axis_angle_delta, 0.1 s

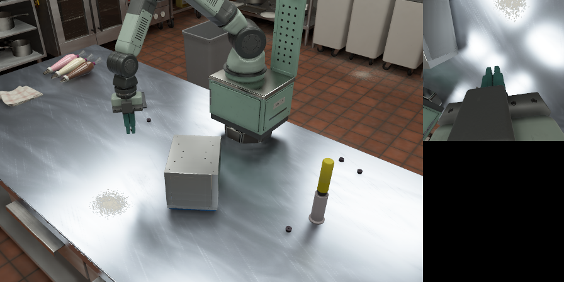R 461 -153 166, 7 8 -99, 76 -65 0, 6. Camera 1136 790 892, -62 -54 -57, -66 75 0

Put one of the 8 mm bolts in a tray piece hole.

position: 0.0 5.0 1.0; rotation: -0.01 0.00 1.00 9.5; gripper: 0.0
